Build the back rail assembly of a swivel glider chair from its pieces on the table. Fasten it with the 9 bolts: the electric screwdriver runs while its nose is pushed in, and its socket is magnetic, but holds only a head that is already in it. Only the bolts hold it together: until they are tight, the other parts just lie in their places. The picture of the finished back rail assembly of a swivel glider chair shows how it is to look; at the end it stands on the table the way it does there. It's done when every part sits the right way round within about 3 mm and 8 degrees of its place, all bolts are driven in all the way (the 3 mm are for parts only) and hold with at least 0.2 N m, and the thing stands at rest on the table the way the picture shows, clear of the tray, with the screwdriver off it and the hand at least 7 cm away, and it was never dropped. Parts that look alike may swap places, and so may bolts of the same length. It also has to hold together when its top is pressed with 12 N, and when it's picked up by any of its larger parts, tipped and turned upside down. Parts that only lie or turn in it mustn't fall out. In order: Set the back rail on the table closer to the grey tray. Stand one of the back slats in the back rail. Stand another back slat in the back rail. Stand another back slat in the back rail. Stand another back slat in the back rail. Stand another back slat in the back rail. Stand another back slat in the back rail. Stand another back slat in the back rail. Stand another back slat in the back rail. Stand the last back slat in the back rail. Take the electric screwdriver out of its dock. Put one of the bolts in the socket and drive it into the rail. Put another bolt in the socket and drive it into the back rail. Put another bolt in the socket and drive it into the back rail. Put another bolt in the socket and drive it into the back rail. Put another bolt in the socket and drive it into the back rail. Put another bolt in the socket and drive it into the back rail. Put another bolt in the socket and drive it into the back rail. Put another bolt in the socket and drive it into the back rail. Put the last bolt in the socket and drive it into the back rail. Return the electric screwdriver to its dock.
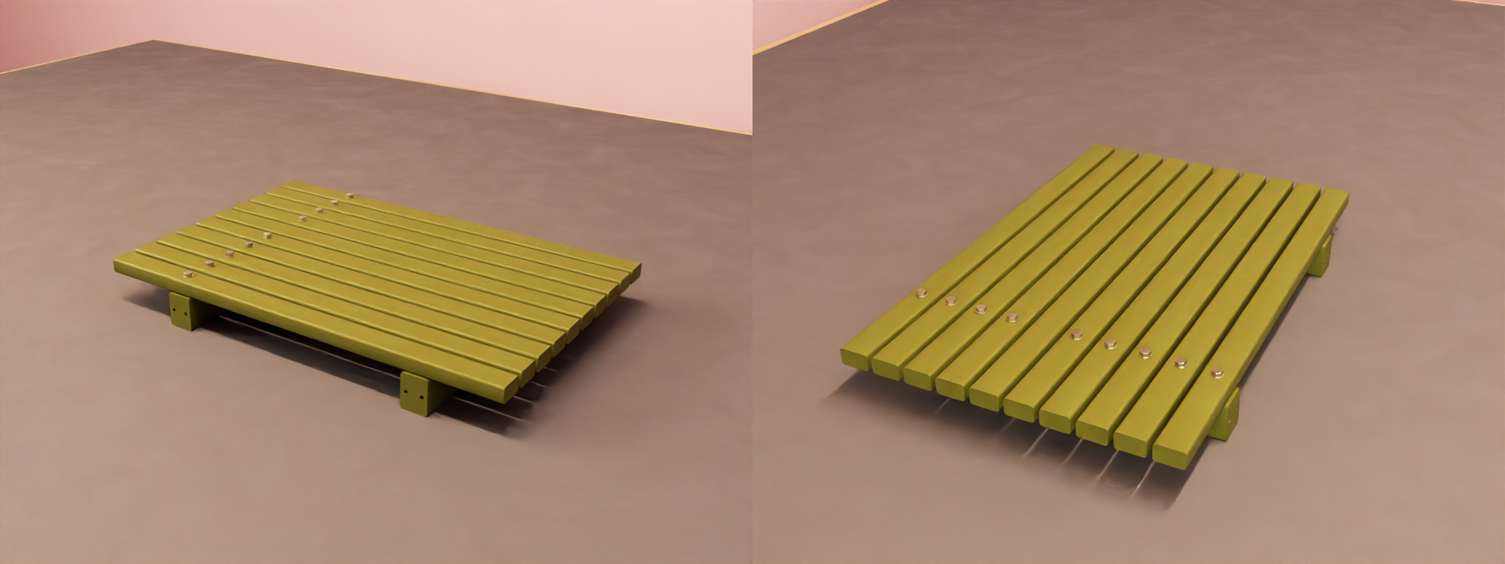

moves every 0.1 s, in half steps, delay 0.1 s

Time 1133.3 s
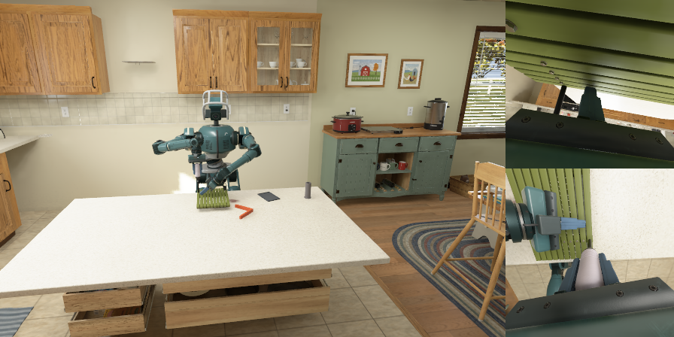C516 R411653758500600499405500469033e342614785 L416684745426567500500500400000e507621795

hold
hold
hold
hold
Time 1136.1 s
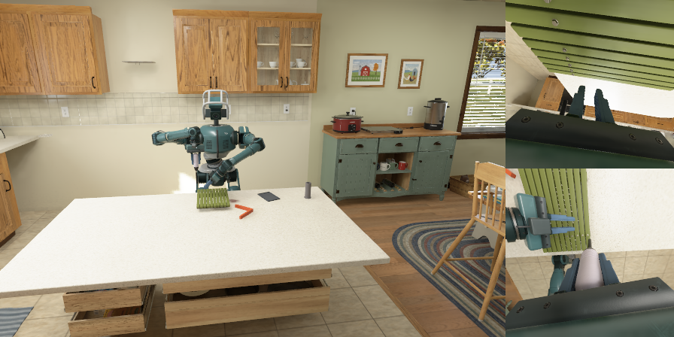C516 R405633758499600500404499471033e339596788 L428671748432573500501500400028e517607797

R403466496500512500500e435480550 L598466532501502478540
R401480495500512500500 L596464533501502478540
R402484497500512500500e441500549 L597464530501500478540
R411488499501510502500 L597466528501500478540
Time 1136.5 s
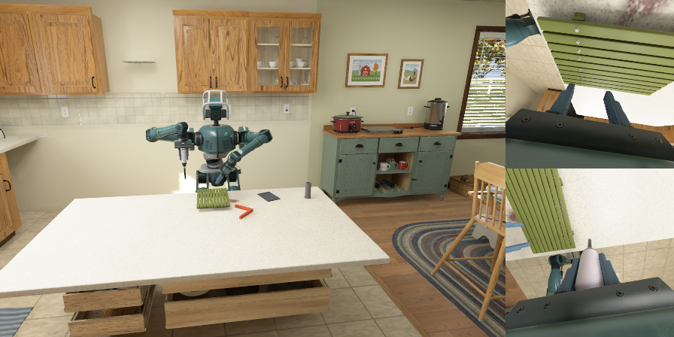C516 R384627757500600500402500480033e325594799 L448664755444583500500500400064e529594806

R426488501501510502500 L599466529501500478540
R444490502500508500500 L602466530503502477538e540452550
R461492500 L603464532503502477500
R478496499498502501500 L603462532500500476500
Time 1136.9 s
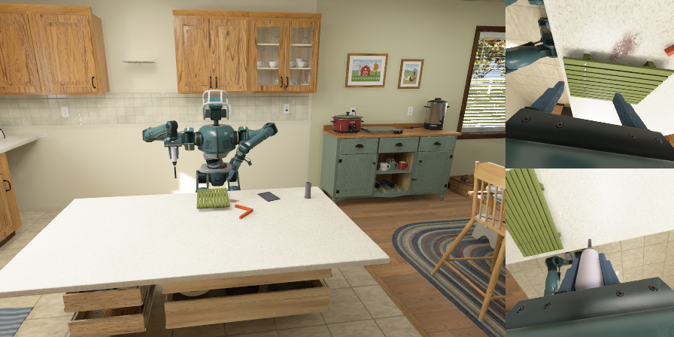C516 R371626757500600500401500485033e319596805 L469656761458591500500500400100e538584816

L598464537500500476500
R498498501 L598466537503500477500e541488556
L599468534503502477500
L603466532501500478500e543508555
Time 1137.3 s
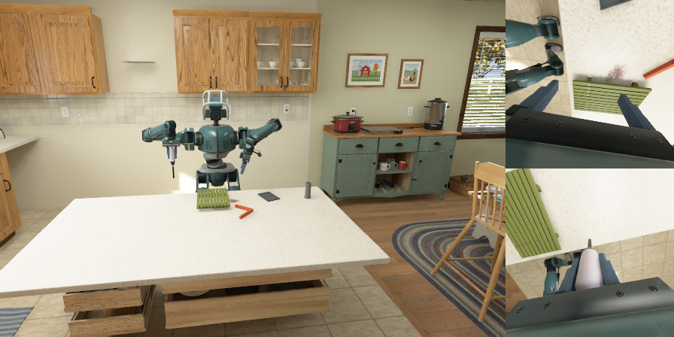C516 R370625757500600500401499486033e318597805 L492648769475597500500500400110e547580829

L605462531500500476500
L602462530500500476500
L596464531501502478500e530514546
L586468529502500479500
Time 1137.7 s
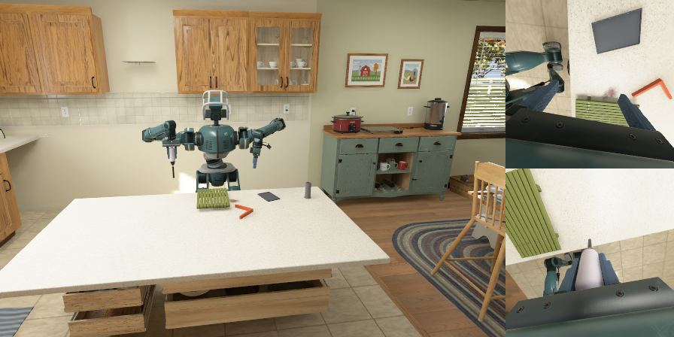C516 R370625757500600500401500486033e318596805 L510641775488599500500500400110e555582840

L575474525502500481500
L555478519502500486500
R500498500 L536484512500500491500
L520492506499500494500
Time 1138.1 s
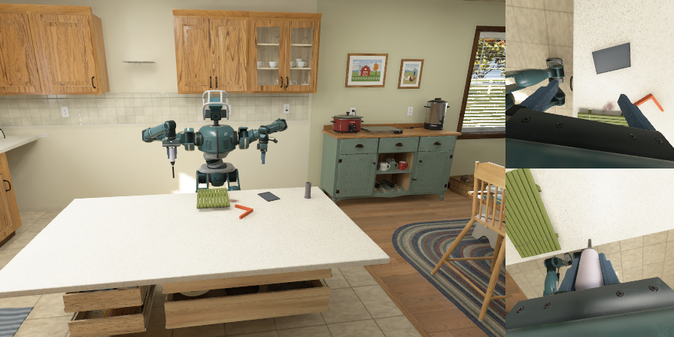C516 R370625757500600500401499486033e318597805 L522636779498600500501500400110e558584846

L508496503
L503498501
hold
hold
hold
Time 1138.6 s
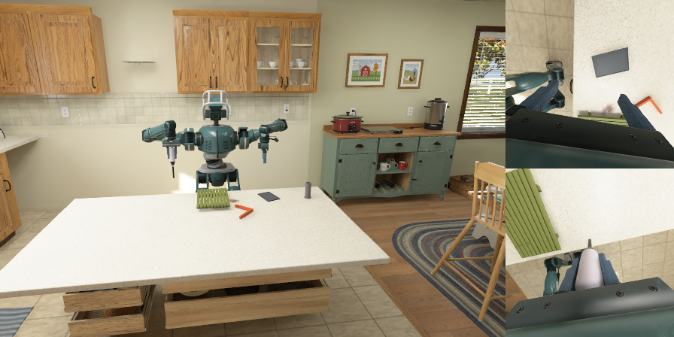C516 R370625757499600500401499486033e318596805 L524636780500600500500500400110e558584847

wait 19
B498503505
B495509517
B490517531
B486524543
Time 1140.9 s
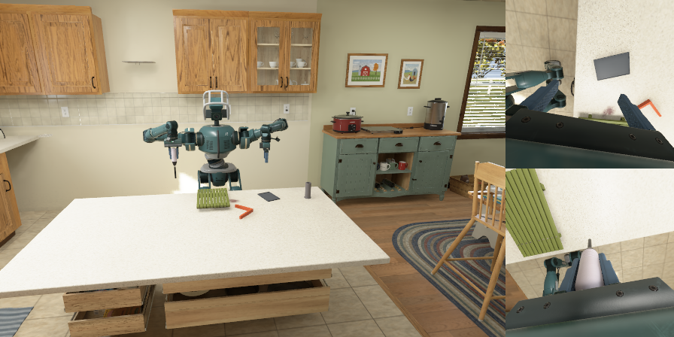C516 R379626757500600500402500481033e325597803 L531635786500600500505500400110e562584855

B483529552
B481531558
B480532560
B481531558
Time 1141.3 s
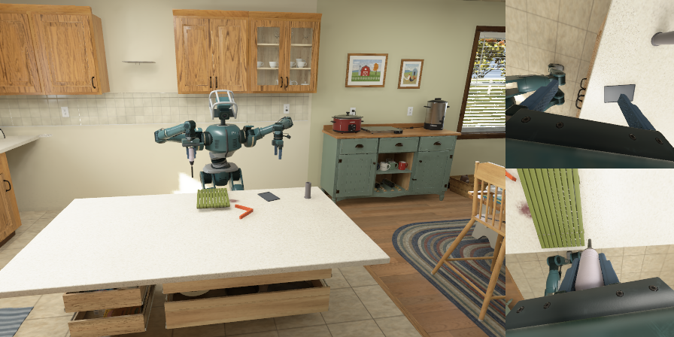C516 R410625760499600500406499465033e349596796 L555636814499600500521500402110e575584886

B483528552
B486524543
B490517532
B494510519
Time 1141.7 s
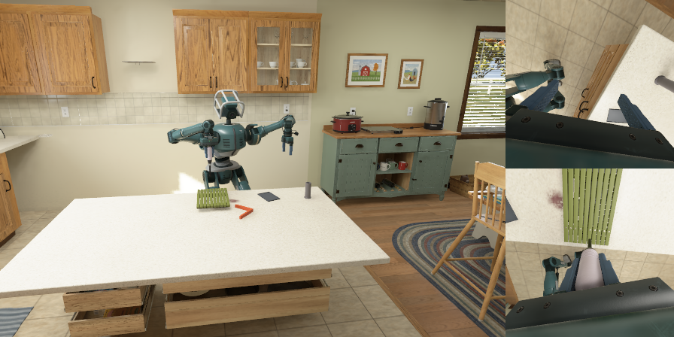C516 R435625766499600499412499453033e370596794 L572636839499600500534500406110e582584913

B500504509
B509506513
B520513527
B531522544
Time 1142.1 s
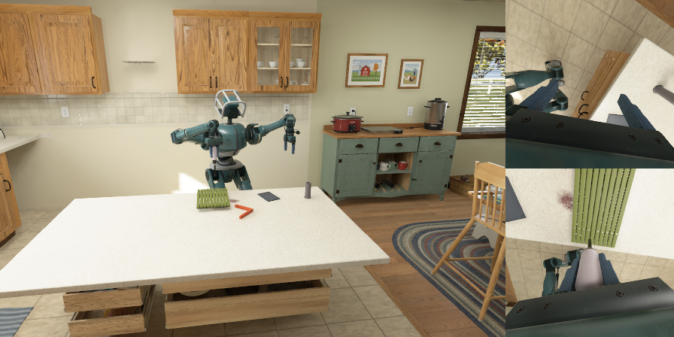C516 R445625764500600499414500449033e379597789 L578635843500600500539500408110e585584918

R507498501501500502500 L507504501501500502500 B539529556
B545534565
L500502500 B548536571
B548537572
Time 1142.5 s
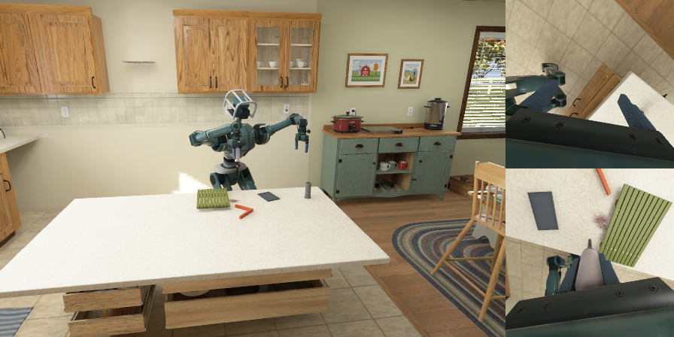C516 R491626756500600500425500434033e422596768 L607636858499600500555501416110e600584933

B546535568
B542532562
B536526552
B527519539
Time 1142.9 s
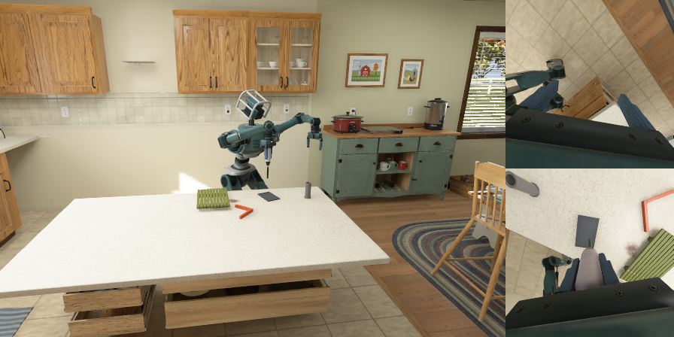C516 R538626756499600500438499421033e467596755 L633636878499600500569501428110e612584951

B516511524
hold
hold
hold
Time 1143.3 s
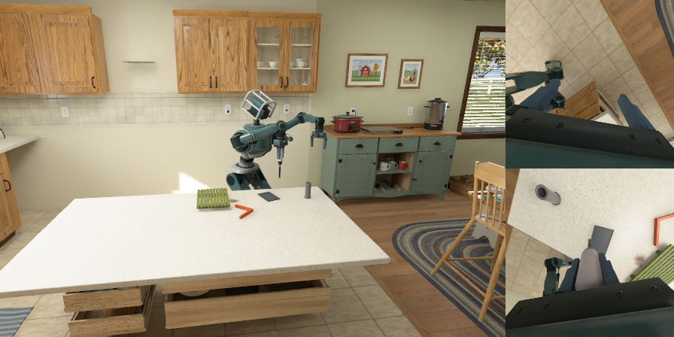C516 R548625758499600500442499419033e478596754 L638636884499600500572501431110e614584955

hold
hold
hold
hold
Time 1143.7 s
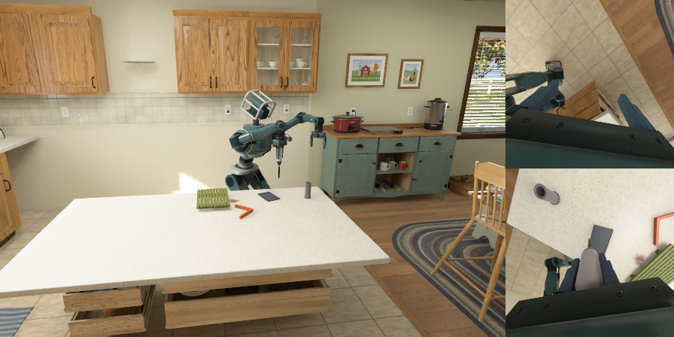C516 R548626758500600500442500419033e477596754 L638636884499600500572501431110e614584955

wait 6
R511498499
R528496498500502500500
R556494498
R581494498500504500500e572472509
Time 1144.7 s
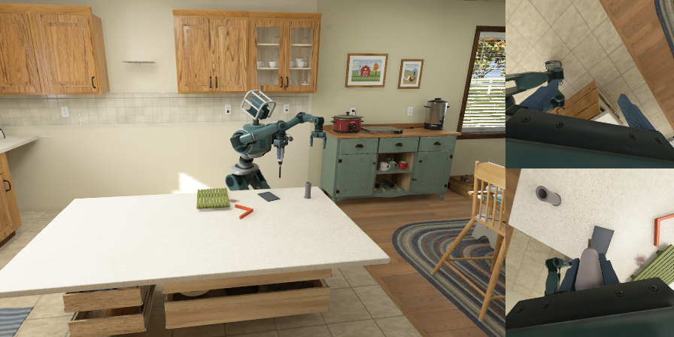C516 R552625757500600500441500419033e483595754 L638636884499600500572501431110e614584955

R598496497500504500500
R603494495499506498500e591472522
R606496496499506498500
R610496496499504498500
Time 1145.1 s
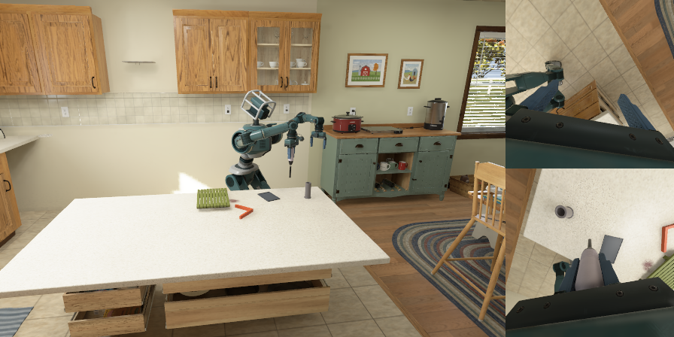C516 R572625757499600500438500422033e503590758 L638636884499600500572501431110e614584955

R613500497499504498500
R608504497497506499500
R578528497
R541560499499502498500
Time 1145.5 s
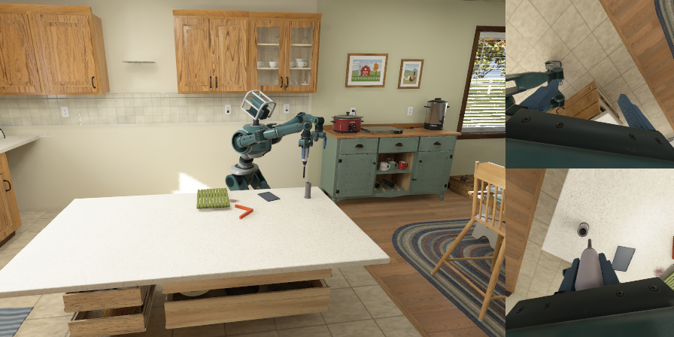C516 R595625756499600500435499424033e524590768 L638636884499600500572501431110e614584955

R512580497
R500584496
R497576499
R496562502
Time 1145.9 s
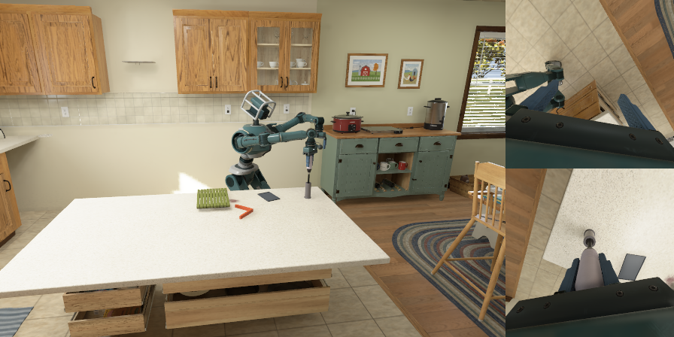C516 R598642755500600500435499424033e524598765 L638636884499600500572501431110e614584955

R497548503
R498538501
R500530500
R500524500
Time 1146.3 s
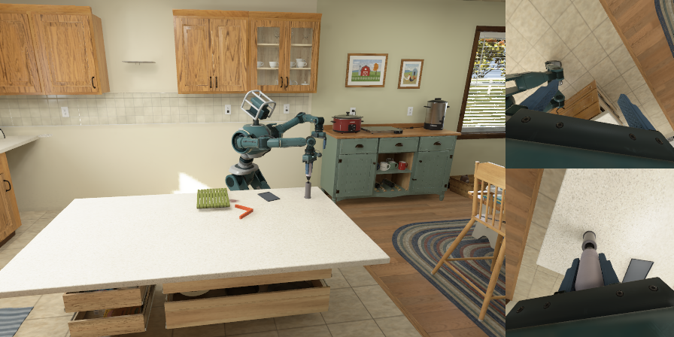C516 R597654756500600500435500424033e523603764 L638636884499600500572501431110e614584955

R500516500
hold
R500498500
hold
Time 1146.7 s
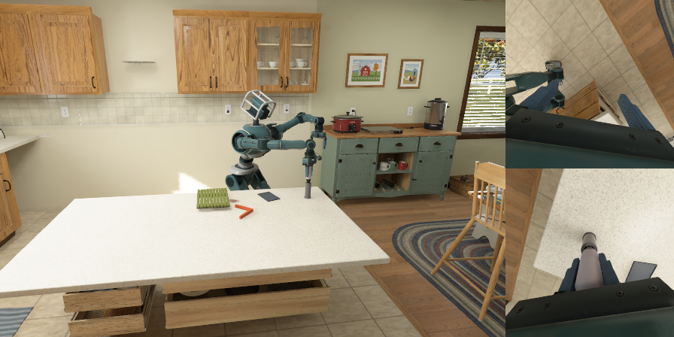C516 R597656756500600500435500424033e523604764 L638636884499600500572501431110e614584955

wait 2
R500500500
R501502502
R503506501
R502506499
R499508498
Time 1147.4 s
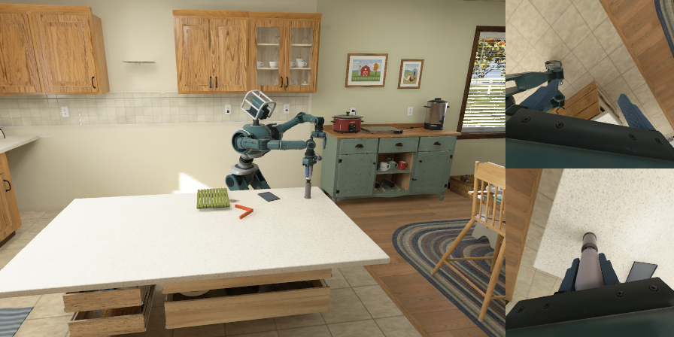C516 R598657756500600500435500424033e523604764 L638636884499600500572501431110e614584955

R498506501
R498506501
R501506502
R500506500
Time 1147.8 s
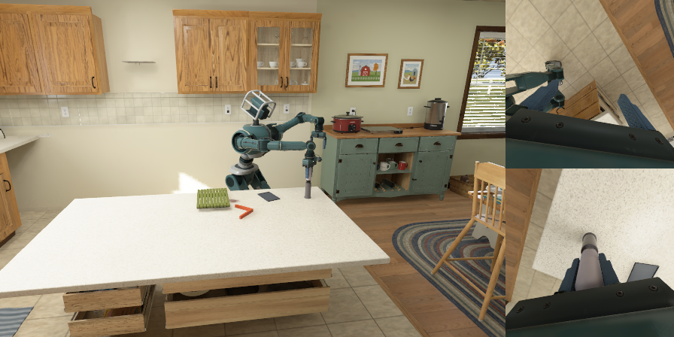C516 R598659756500600500435500424033e523605763 L638636884499600500572501431110e614584955

R500504500
R499506498
R500498500
hold
hold
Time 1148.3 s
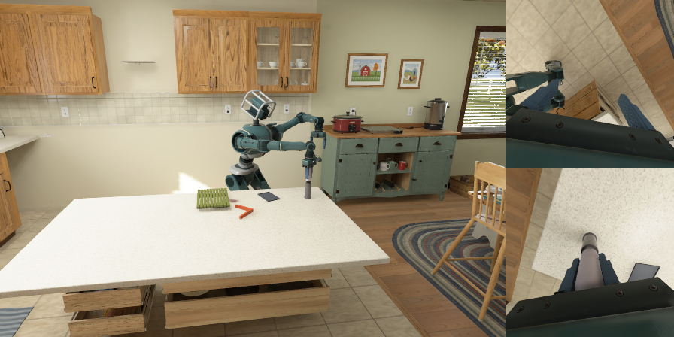C516 R598659756500600500435500424033e523605763 L638636884499600500572501431110e614584955

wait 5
R499500498500500500529
hold
hold
hold
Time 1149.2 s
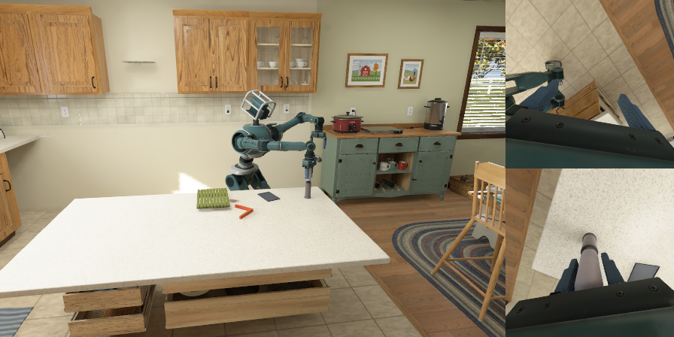C516 R598659755500600500435500424051e523605763 L638636884499600500572501431110e614584955

hold
hold
R500494500
R500478500
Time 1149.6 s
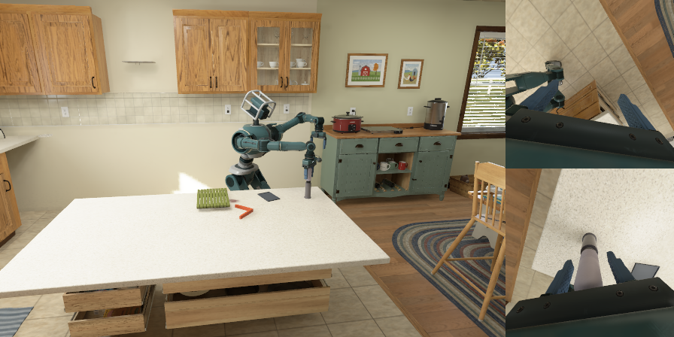C516 R598659755500600500435500424062e523605763 L638636884499600500572501431110e614584955

R499454503
R497426503
R499412503
R501416502
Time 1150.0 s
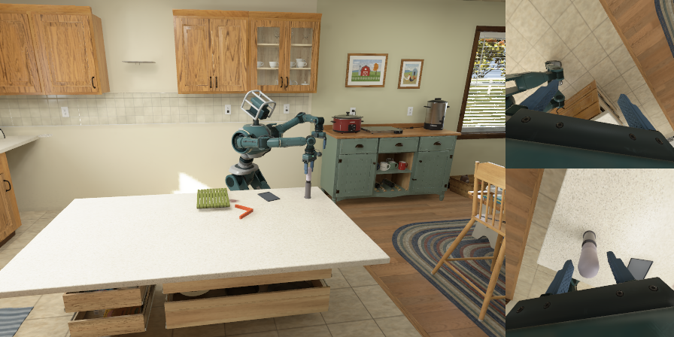C516 R597645756500600500435500424062e523599765 L638636884499600500572501431110e614584955

R501434502
R500456500
R500474500
hold
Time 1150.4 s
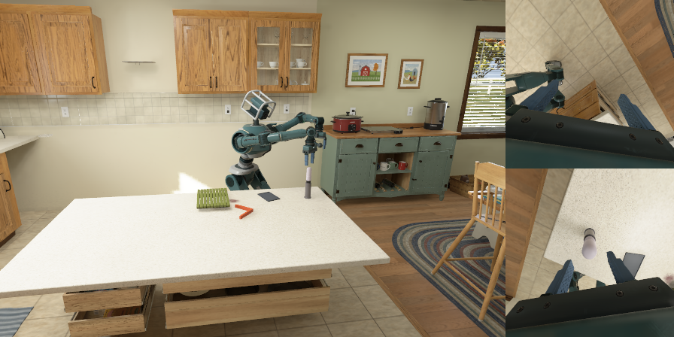C516 R597634756500600500435500424062e524594767 L638636884499600500572501431110e614584955

hold
hold
hold
hold
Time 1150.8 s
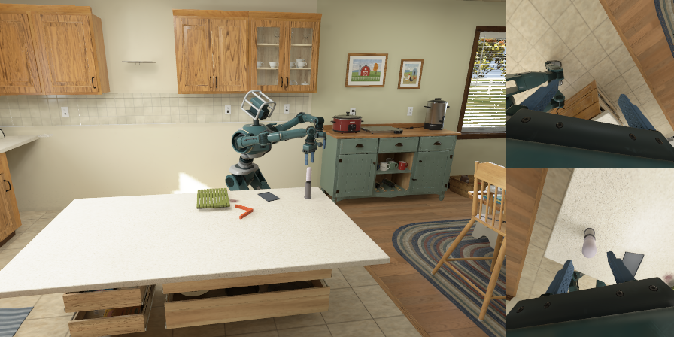C516 R597634756500600500435500424062e524594767 L638636884499600500572501431110e614584955

hold
hold
hold
hold
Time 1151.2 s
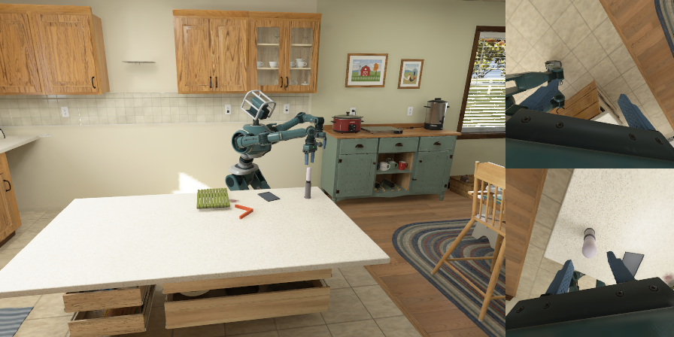C516 R597634756500600500435500424062e524594767 L638636884499600500572501431110e614584955

done
